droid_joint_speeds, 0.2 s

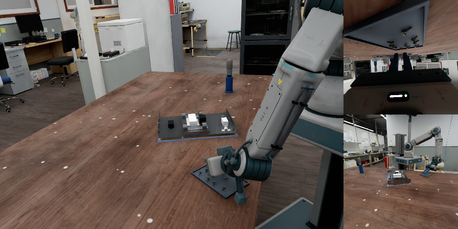R joints -26 59 -21 115 -47 48 -19, 433 -123 35, -21 -83 -52, 97 -26 1, 12. Torso joints 523. Base. Camera 864 394 497, -45 -80 -40, -85 52 -7

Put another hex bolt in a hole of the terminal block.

[0.30, -0.04, 0.17, -0.33, 0.57, 0.37, -0.13, 0.89, 0.000, 0.000, 0.000, 0.00]
